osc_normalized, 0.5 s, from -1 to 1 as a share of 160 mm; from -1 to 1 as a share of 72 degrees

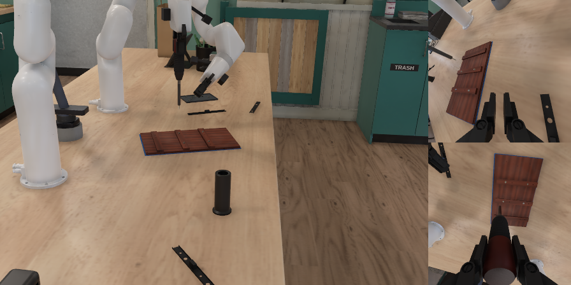R 379 62 317, -1 1 -100, 41 -91 -1, 34. L 425 286 109, -47 -69 -55, -39 72 -57, 11. Camera 629 -1479 593, -8 93 -37, 100 9 2

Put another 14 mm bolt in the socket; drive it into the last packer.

[-0.212, -0.612, -0.234, 0.000, 0.000, 0.000, 1.00, -0.165, 0.622, -0.046, -0.084, -0.464, -0.290, 0.75]
